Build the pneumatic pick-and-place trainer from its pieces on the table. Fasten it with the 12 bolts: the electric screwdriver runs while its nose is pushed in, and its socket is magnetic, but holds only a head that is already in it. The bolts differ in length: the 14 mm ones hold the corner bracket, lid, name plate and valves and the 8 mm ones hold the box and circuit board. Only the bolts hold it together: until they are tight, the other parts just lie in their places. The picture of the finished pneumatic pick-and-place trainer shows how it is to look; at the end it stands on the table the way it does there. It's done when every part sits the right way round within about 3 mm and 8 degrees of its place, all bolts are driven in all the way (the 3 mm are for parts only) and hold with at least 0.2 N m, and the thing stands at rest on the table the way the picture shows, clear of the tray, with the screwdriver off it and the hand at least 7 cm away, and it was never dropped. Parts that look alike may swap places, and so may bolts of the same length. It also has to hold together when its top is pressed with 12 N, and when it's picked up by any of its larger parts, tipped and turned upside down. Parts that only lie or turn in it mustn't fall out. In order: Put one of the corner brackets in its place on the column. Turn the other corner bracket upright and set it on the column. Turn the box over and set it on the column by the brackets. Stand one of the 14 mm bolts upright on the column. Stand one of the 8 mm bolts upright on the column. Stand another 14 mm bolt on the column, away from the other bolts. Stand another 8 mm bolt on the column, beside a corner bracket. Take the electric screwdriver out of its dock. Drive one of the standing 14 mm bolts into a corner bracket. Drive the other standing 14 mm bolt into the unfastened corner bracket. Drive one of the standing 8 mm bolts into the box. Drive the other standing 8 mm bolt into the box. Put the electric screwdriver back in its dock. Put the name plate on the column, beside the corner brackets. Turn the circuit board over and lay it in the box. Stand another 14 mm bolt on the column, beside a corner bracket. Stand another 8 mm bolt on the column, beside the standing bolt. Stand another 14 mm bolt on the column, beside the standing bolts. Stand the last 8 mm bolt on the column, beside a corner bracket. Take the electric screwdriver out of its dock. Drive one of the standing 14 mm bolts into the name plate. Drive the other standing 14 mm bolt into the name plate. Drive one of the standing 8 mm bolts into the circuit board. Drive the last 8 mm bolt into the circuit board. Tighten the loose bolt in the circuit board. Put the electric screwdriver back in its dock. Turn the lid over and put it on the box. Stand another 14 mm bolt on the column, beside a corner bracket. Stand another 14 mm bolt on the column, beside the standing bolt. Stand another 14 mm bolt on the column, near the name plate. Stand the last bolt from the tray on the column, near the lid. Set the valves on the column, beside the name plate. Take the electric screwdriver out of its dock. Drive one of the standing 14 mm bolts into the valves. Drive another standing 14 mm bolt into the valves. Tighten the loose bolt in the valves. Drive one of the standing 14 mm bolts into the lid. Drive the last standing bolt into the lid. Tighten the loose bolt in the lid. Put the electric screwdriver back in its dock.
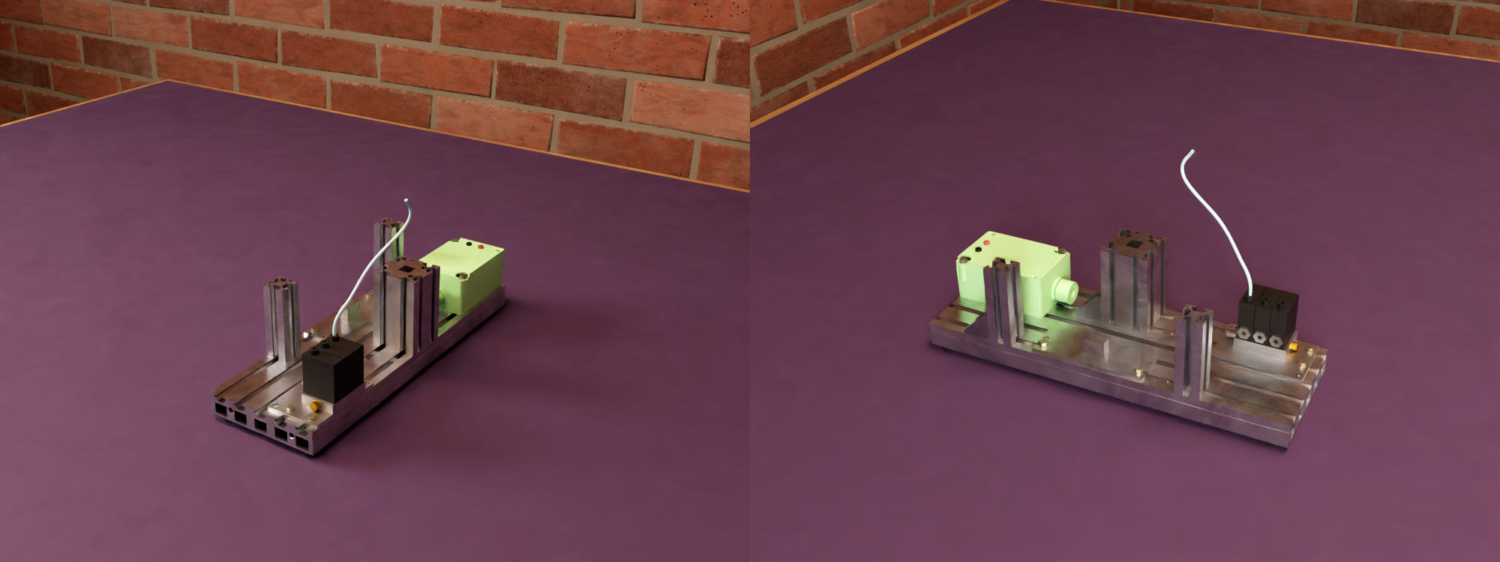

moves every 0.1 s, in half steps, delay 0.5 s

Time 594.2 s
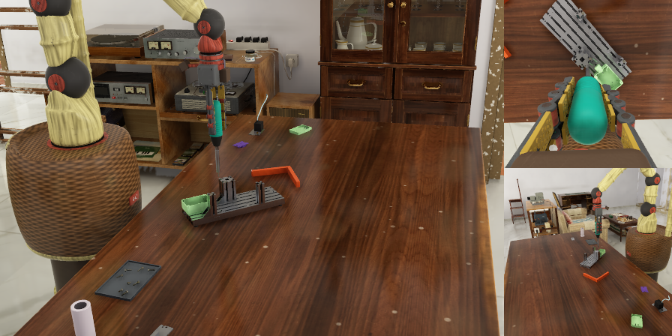C523 R469639654500600500453500412036e387509678

R494502491502544501500
R497508491500524500500
R499522494500510500500
R498534499
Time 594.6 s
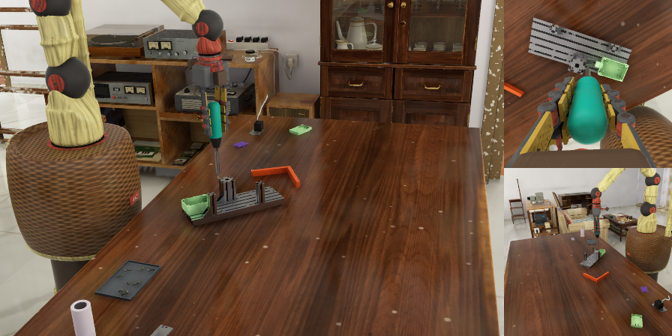C523 R469640652500600499420500440036e387509678

R498540499
R497538498
R497538498
R498532499
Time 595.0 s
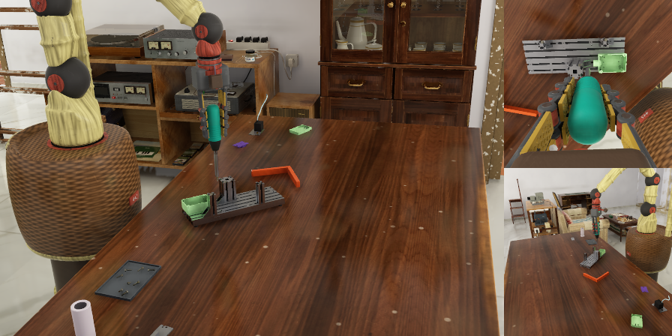C523 R469643650500600500409500459036e389510677

R497522501
R496512499
hold
hold
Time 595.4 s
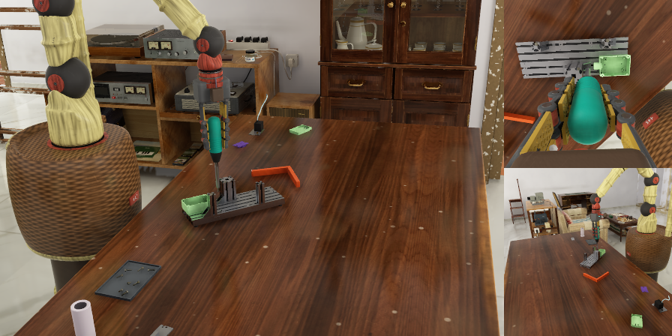C523 R469652650500600500409500459036e394513675

hold
hold
hold
hold
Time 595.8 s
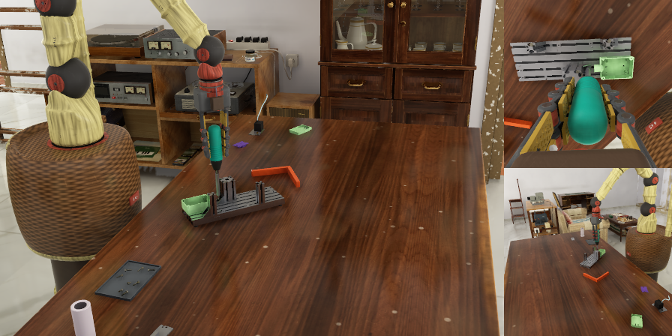C523 R468656650500600500409500459036e396514674

hold
hold
hold
hold
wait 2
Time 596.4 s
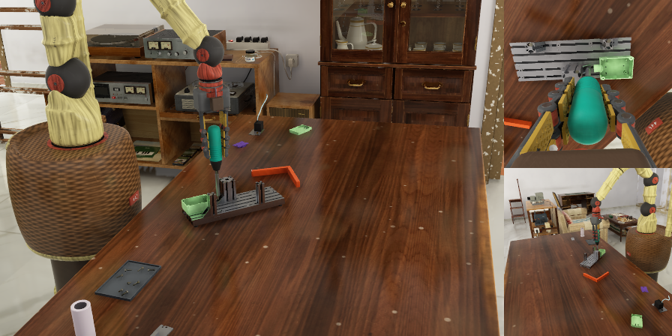C523 R468656650500600500409500459036e396514674

hold
hold
hold
hold
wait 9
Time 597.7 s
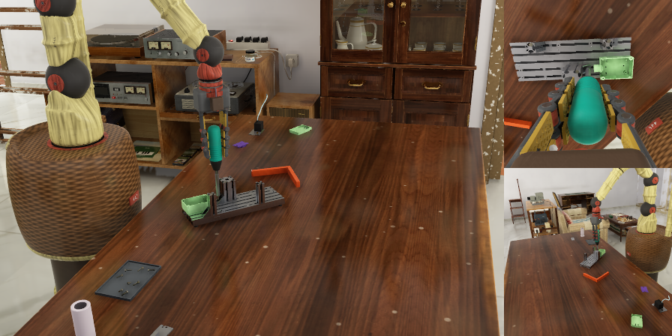C523 R468656650500600500409500459036e396514674

hold
hold
hold
hold
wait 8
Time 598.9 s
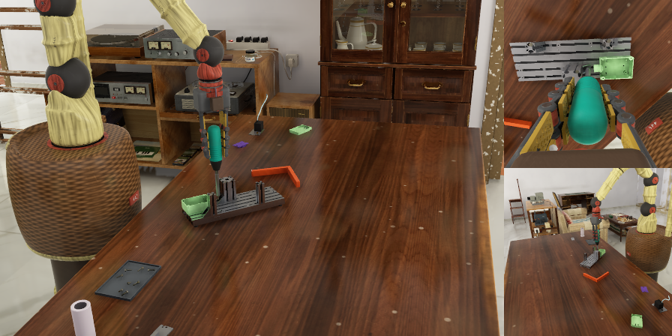C523 R468656650500600500409500459036e396514674

hold
hold
hold
hold
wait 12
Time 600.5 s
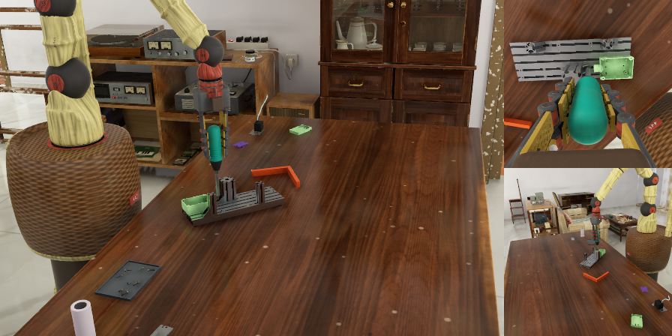C523 R468656650500600500409500459036e396514674

hold
hold
hold
hold
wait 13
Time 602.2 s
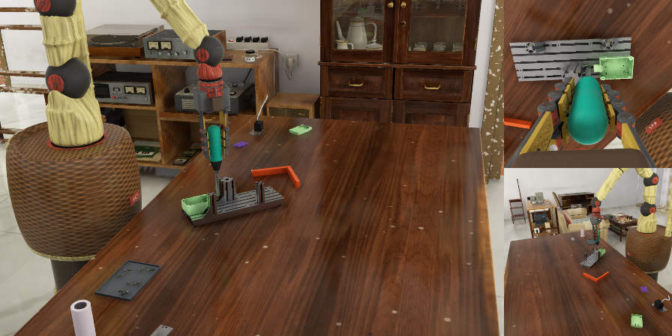C523 R468656650500600500409500459036e396514674

hold
hold
hold
hold
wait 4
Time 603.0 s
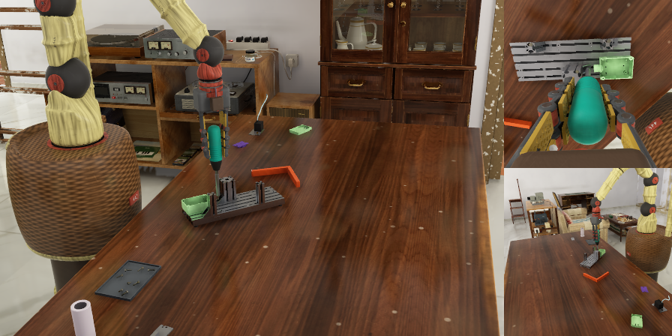C523 R468656650500600500409500459036e396514674

hold
hold
hold
hold
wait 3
